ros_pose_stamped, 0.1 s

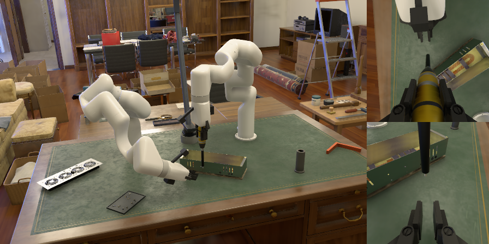R 519 -124 72, -25 84 -48, 96 28 0, 16. L 497 -63 256, 0 0 -100, -98 -19 0, 33. Camera 1867 -446 856, -91 20 -36, 24 97 -5
right_pose: {position: {x: 0.5186, y: -0.1236, z: 0.0720}, orientation: {x: -0.517, y: -0.689, z: -0.305, w: 0.407}}
right_gripper: {position: 0.0160}
left_pose: {position: {x: 0.4974, y: -0.0630, z: 0.2564}, orientation: {x: -0.773, y: 0.635, z: 0.001, w: 0.000}}
left_gripper: {position: 0.0327}

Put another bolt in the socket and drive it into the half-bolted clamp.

right_pose: {position: {x: 0.5252, y: -0.1458, z: 0.0721}, orientation: {x: -0.519, y: -0.691, z: -0.300, w: 0.404}}
left_pose: {position: {x: 0.4731, y: -0.0568, z: 0.2623}, orientation: {x: -0.773, y: 0.635, z: 0.001, w: 0.001}}
left_gripper: {position: 0.0000}
